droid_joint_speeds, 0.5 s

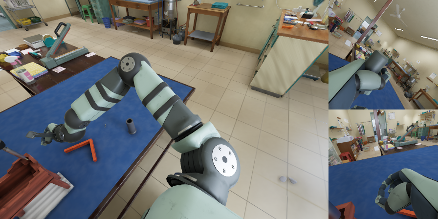R joints 115 20 49 100 23 34 35, 631 -18 952, 40 72 -57, 85 -53 -7, 0, tips 14 34 90, 17 43 92, 6 37 56, -8 35 50. L joints 127 30 34 100 -36 12 27, 590 -6 1157, 3 -100 4, -100 -3 -1, 0, tips 29 -55 85, 17 -33 56, 5 -32 56, -8 -30 50. Torso joints 685. Base. Head -57 48. Camera 99 -66 1417, 36 -56 -74, -84 -54 0

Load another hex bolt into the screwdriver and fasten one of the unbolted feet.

[0.00, 0.00, 0.00, 0.00, 0.00, 0.00, 0.00, 1.00, 0.000, 0.000, 0.000, 0.000, 0.000, 0.000, 0.000, 0.000, 0.000, 0.000, 0.000, 0.000, -0.02, 0.00, -0.01, 0.01, -0.02, 0.01, -0.02, 1.00, 0.000, 0.000, 0.000, 0.000, 0.000, 0.000, 0.000, 0.000, 0.000, 0.000, 0.000, 0.000, 0.000, 0.000, 0.000, 0.000, 0.00, 0.00]
